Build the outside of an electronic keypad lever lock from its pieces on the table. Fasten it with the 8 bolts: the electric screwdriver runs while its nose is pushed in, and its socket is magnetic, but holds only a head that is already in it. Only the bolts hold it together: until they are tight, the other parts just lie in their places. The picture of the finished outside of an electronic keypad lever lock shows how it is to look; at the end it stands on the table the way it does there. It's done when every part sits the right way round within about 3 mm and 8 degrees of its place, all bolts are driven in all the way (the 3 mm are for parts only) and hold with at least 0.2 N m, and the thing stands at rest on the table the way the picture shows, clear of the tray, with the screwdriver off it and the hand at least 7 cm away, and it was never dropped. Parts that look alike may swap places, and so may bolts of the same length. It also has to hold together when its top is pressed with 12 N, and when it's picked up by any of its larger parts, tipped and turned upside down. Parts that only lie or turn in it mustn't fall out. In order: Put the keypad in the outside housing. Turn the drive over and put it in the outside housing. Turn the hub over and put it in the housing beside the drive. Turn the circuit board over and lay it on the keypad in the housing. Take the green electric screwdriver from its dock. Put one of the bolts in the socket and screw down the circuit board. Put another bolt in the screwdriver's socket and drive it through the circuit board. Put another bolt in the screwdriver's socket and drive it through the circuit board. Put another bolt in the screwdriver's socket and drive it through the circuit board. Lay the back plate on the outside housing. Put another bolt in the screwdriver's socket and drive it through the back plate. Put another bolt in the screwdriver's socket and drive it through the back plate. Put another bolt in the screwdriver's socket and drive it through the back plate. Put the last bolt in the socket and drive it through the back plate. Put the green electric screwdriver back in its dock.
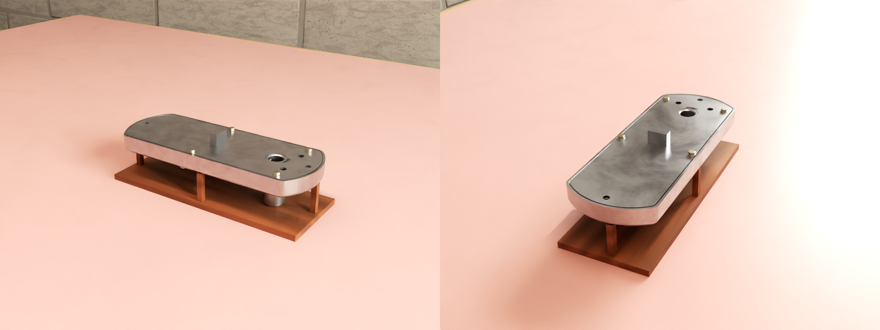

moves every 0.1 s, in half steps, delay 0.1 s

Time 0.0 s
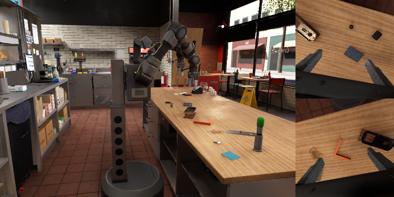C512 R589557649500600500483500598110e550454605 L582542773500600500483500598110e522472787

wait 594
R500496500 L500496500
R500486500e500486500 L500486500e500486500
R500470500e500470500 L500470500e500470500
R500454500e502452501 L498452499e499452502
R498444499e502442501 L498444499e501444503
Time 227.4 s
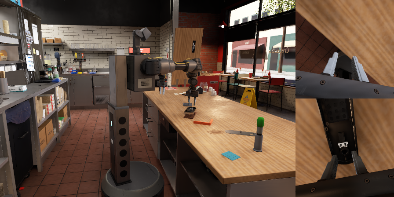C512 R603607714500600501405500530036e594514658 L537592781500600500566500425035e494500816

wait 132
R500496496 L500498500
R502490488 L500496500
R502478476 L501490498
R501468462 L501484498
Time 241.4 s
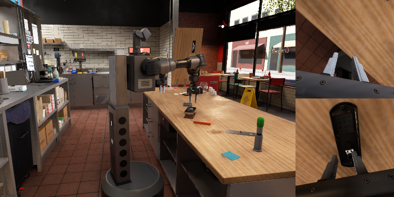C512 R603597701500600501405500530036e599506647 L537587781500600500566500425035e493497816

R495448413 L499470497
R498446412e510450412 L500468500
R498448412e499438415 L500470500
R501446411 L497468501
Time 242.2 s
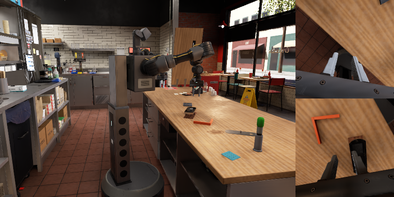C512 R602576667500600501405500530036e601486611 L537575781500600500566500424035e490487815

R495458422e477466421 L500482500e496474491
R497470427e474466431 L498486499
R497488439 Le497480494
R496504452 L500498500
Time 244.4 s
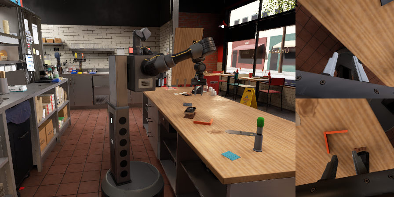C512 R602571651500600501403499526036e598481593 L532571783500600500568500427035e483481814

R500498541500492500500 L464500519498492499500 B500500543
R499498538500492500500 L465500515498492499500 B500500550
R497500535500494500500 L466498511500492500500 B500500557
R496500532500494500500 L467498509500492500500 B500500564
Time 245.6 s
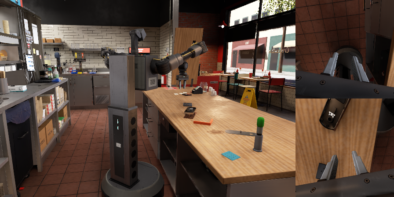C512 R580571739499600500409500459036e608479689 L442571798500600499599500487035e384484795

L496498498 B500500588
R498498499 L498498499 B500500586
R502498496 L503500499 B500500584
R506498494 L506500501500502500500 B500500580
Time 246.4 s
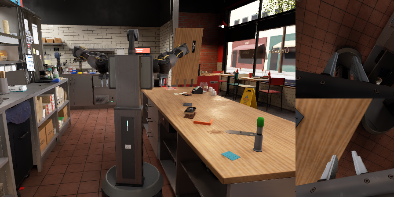C512 R534571782500600500437500422036e582479751 L385571772501600500594499533035e333484743

R523500487500506500500 L519500515499506502500 B500500555
R527500488500506500500 L522500519499508502500 B500500548
R530500487500506500500e528496483 L525498521502508501500 B500500540
R533500486500506500500 L526498523502506501500 B500500532
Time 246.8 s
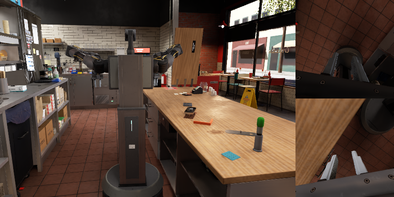C512 R518571790500600500448500415036e571480767 L371571761500600500589500545035e326483725

R535500485500508500500 L528498524500506500500e526488528 B500500524
R535500485500508500500 L527500526500508500500 B500500516
R537500486499508502500 L528500527500508500500
R536500488499508502500 L528498527500508500500
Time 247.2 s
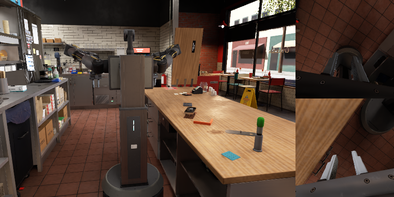C512 R515571791500600500450500413036e569480771 L369571758500600500588500547035e326482720

R532500488500508500500 L524498522500508500500
R521500491 L516500516
hold
R501500498 L501502503
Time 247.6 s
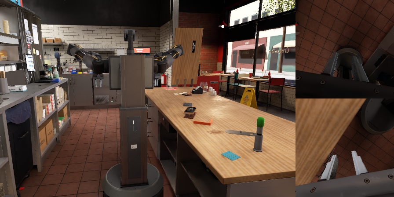C512 R521571789499600500446499416036e575481768 L374571763500600500590500543035e330481725

hold
R501500498500502500500
hold
L501498498
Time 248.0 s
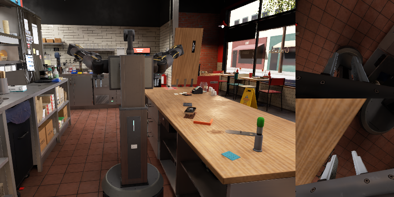C512 R521571789499600500446500416036e575481768 L374571763500600500590500543035e330481726

hold
L500500500
hold
hold
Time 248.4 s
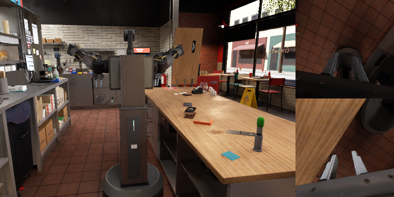C512 R521571788499600500445500416036e575481768 L374571763500600500590500543035e330481726

L500500500
hold
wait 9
B499500500
B495500500
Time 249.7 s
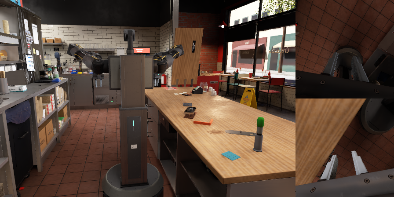C512 R521571788499600500445500416036e575481768 L374571763500600500590500543035e330481726

B488500500
B480500501
B472500501
L499496493 B465500501
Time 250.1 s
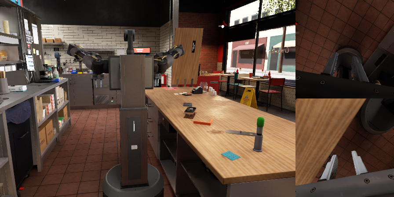C512 R522571785499600499445499416036e576481764 L375571759500600500590500543035e331481721

R499498497 B458500501
B452500501
L499500497 B446500502
R499498497 B442500502
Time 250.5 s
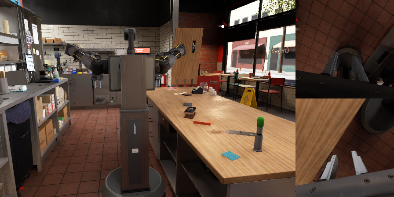C512 R524571768499600500446499416036e578481747 L377571742500600500590500543035e334481704

B437500502
B432500502
B429500502
B427500502
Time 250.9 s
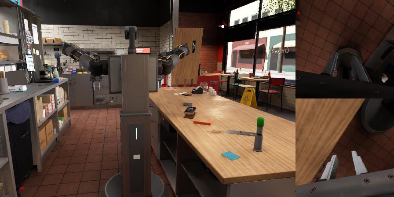C512 R528571743499600500446499416036e582481723 L381571716500600500590500543035e338481678

B425500502
B424500503
R498500499 L499500497 B425500503
L498500499 B425500502
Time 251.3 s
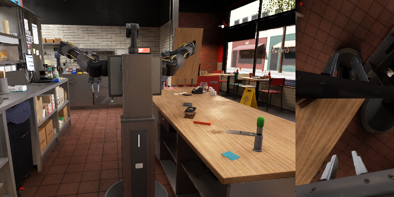C512 R533571713499600500447500416036e587481693 L386571685500600500590500544035e343481647

B426500502
R502500501 B428500502
B432500502
B435500502
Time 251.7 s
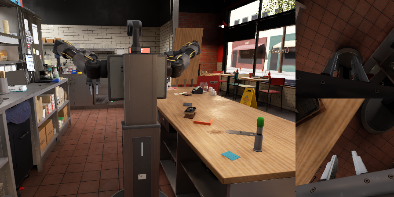C512 R538571683499600500447500415036e592481664 L391571654500600500590500545035e348481616

L501500503 B440500502
B445500502
B451500502
L501502503 B457500501
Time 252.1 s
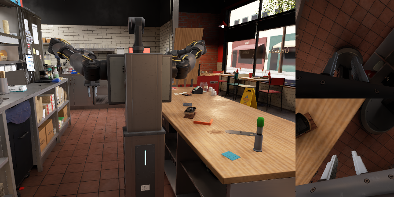C512 R542571658499600500447500415036e597481639 L396571629500600500589500545035e353481591

B464500501
R502500501 L503502504 B471500501
B478500501
B485500500
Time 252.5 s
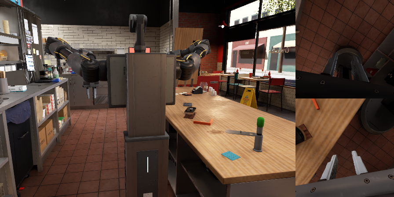C512 R545571643499600500448500415036e600481624 L399571613500600500589500545035e356481575

hold
R504502502 L502500505 B498500497
R507502499500502500500 L504500509500502500500 B500500491
R516502495500504500500 L512500516500504500500 B500500484
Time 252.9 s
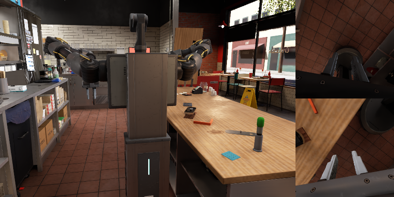C512 R546571639499600500448500415036e601481620 L400571610500600500589500545035e357481571

R526500489500506500500 L521498516500506500500 B501500476
R533500486500506500500 L526498519500506500500 B500500470
R531500485500506500500 L527500522500506500500 B500500463
R529500484500508500500 L525502521500506500500 B500500456
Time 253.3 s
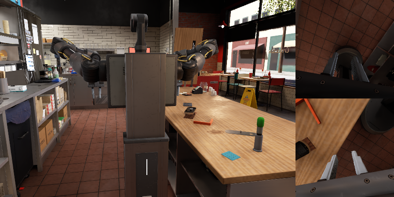C512 R558571634500600500440500420036e611482611 L409571619500600500593500537035e364481583

R527500485500508500500 L524500518500508500500 B500500450
R525500484500506500500 L525500516500508500500 B500500445
R523500483500504500500 L526498514500506500500 B500500440
R521500482500506500500 L526498512500506500500 B500500433
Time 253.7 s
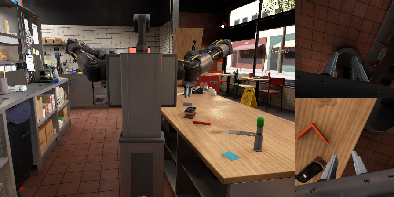C512 R578571621499600500426500432036e628483590 L430571633500600500598500519035e379481604

R520500481500506500500 L525498509 B500500429
R518500480500506500500 L523500508502504501500 B500500425
R514498483500504500500 L520500504502504501500 B500500422
R511498483500504500500 L519500503500504500500 B500500418
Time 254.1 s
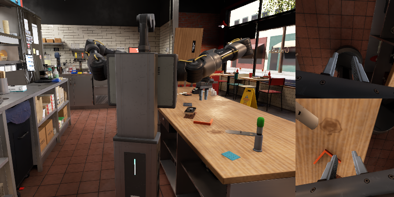C512 R602571598499600500412500452036e643484557 L460571645500600500600500495035e405480627

R508498486500504500500 L515498501500504500500 B500500416
R508500486 L514500503500504500500 B500500413
R507500488500502500500 L512500500 B500500413
R503500490500502500500 L510500499500502500500 B501500411
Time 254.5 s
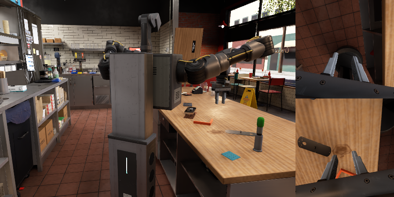C512 R620571567499600501403500477036e650485516 L496571650500600500595500469035e438480646

R501500494 L507498499 B501500410
R500500496 B500500412
L500500500 B500500411
R497498501 L495500497 B500500414
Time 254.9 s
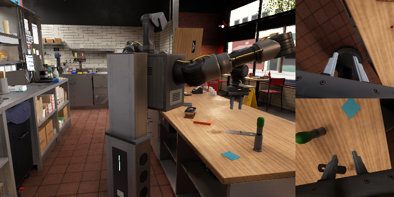C512 R630571532499600501400499503036e646486475 L532571645500600500583500445035e475480656

R497498505 L493500501 B500500416
R500500509500498500500 L491500504 B500500420
R500500512 L489500508500498500500 B500500422
R501498514500496500500 L487500507500496500500e486494504 B500500425
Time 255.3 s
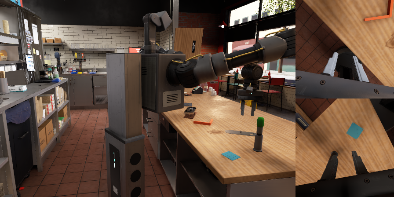C512 R630571500500600501404499527036e632485441 L561571632500600500568500426035e509480657

R500498516 L486498508 B500500431
R502500517500496500500 L484498509500496500500 B500500435
R503500520500496500500e507488524 L482500513500496500500 B500500440
R506500522500496500500 L481500514500494500500 B500500446
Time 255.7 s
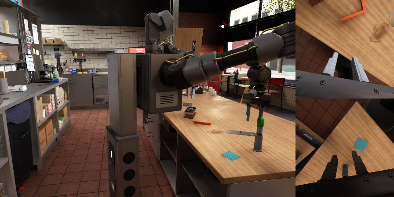C512 R625571475500600501410499544036e616485417 L582571618500600500553500415035e536480653

R509498525498494499500 L481500517498494499500 B500500452
R508500527500494500500 L480500519498494499500 B500500458
R510498528500494500500 L480500521500494500500 B500500464
R510498528500494500500 L479500522500494500500 B500500471
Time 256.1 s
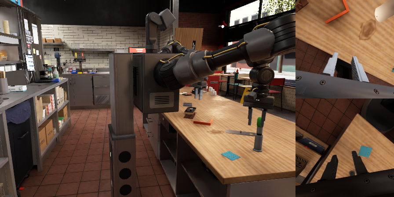C512 R620571462500600501415499553036e603483406 L592571608500600499544499410035e551480649

R511500529500494500500 L478500524500494500500 B500500479
R512500532500492500500 L477500526500494500500 B500500486
R514500533500492500500 L477500526500492500500
R512498532500494500500 L477500526500492500500
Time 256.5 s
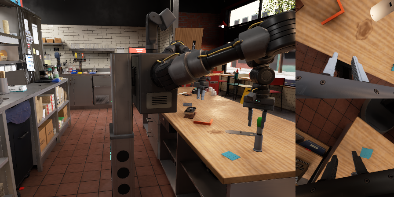C512 R618571459500600501417499555036e599482404 L594571606500600500542500409035e556481649

R509500525500494500500 L480500521500494500500
R506500517 L486500513
R505500507 L493500505500498500500
R503500504 L496500503
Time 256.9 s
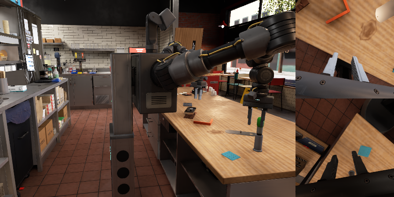C512 R620571464499600501415499552036e602481409 L591571610500600500545499411035e552482653

hold
hold
hold
hold
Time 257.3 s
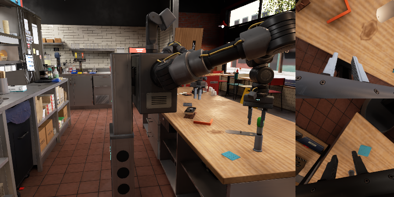C512 R621571464500600501415499552036e602481410 L590571611500600500546500411035e551482654

R499500497 L501500498
R500500500 L500500500
hold
hold
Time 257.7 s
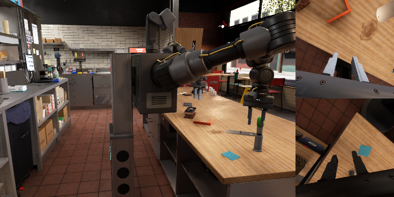C512 R621571464500600501415499552036e602481409 L590571611500600500546500411035e551482653

hold
hold
hold
hold
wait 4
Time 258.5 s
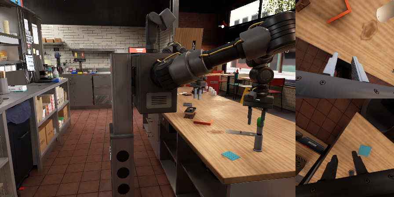C512 R621571465500600501415499552036e602481410 L590571611500600500546500411035e551482654

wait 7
R500500500500500500506
R499506506500494500500
R497516514502486501510
R494530528502474501500
R493546542502462501510
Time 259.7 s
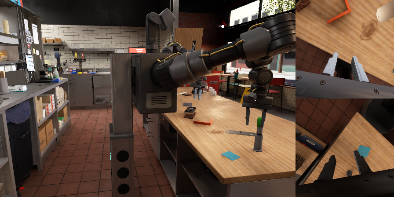C512 R620573466499600501411499547046e603482411 L590571611500600500546500411035e551482654

R490562556504448500500
R488574564504440500510
R488578568506436501500e540546565
R488580571506436501510
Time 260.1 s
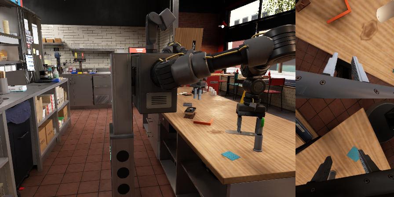C512 R618586478498600503401498512066e610489419 L590571611500600500546500411035e551482654

R487578573507436499500
R489578574508436498508
R488576571506440497500
R488574564505448498500e519550570
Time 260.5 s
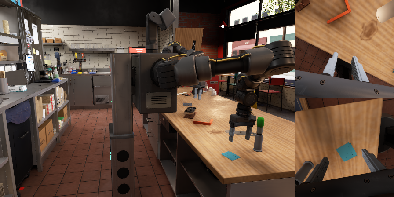C512 R616601492496600506405498468084e617499434 L590571611500600500546500411035e551482654

R490564552505462498500
R492552539503476499500
R495534525503488499500
R499520513501496498505
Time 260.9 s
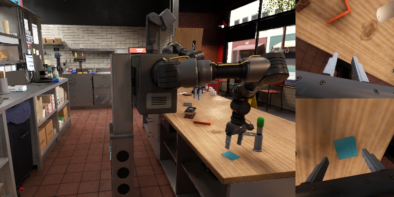C512 R614614502495600507416499446084e620509445 L590571611500600500546500411035e551482654

R502510505
R499506502
R499504502500500500497
hold
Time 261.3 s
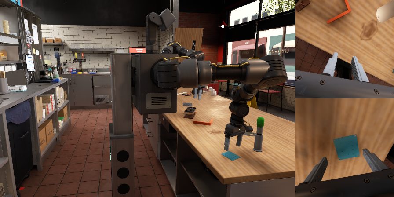C512 R614616503495600507416500446089e620511448 L590571611500600500546500411035e551482654

hold
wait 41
R496502498
R495508497
R491522495500502500500
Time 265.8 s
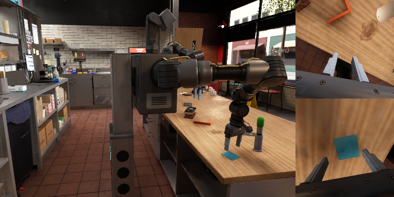C512 R614616503495600507416500446086e620512448 L590571611500600500546500411035e551482654

R490536497
R490542497
R494540499
R497530501
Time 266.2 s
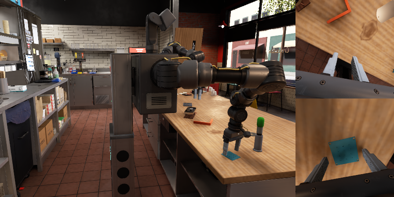C512 R612623502495600507416500446086e620517448 L590571611500600500546500411035e551482654

R499518502
R499508502
hold
hold
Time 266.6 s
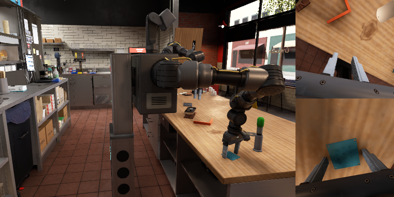C512 R612626503495600507416500446086e620520449 L590571611500600500546500411035e551482654

R500500500500500500460
R500500500500500500460
R500498500500500500460
R500498500500500500460
R501500498500500500490
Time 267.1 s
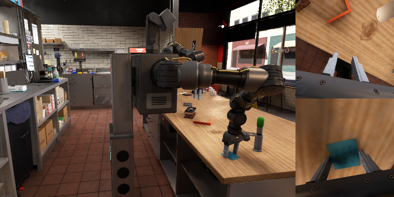C512 R612627503495600507416500446068e620520449 L590571611500600500546500411035e551482654

R501500498500500500490
R500500500500500500490
hold
hold
hold
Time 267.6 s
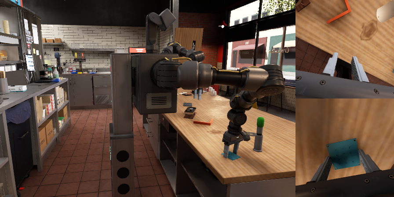C512 R612626503495600507416500446067e620520449 L590571611500600500546500411035e551482654

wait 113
R498496499 L502498496497498501500
R498488499 L507498492493492501500
R499476502502502501500 L513498480486484501503
R502462505504504500500e501468487 L522496469475474504500
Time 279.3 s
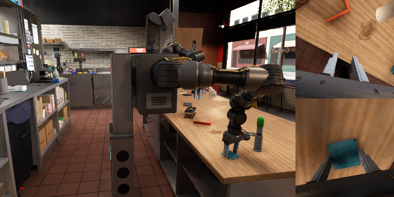C512 R612625502495600507416500446067e620520449 L591571610500600496549497413035e551482654

R503450511513510501500 L530494457464466508496e493526517
R507442516522518501500 L535492449458458511500
R512438525534526505500 L540488444454454513492
R513442530542532507500 L541488442453454520500
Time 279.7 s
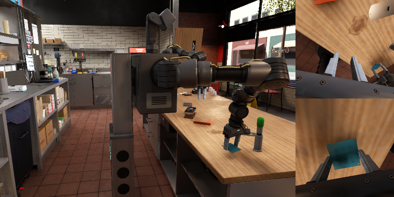C512 R613615505496598518411505455067e620513443 L597570601498596472569481430030e550487656

R515440535549536511500 L545484443451454523500
R516438536552538513500 L543484442452456526500
R516436536553538515500 L541484442451460530496
R514434537554536518500 L540484444452462533500
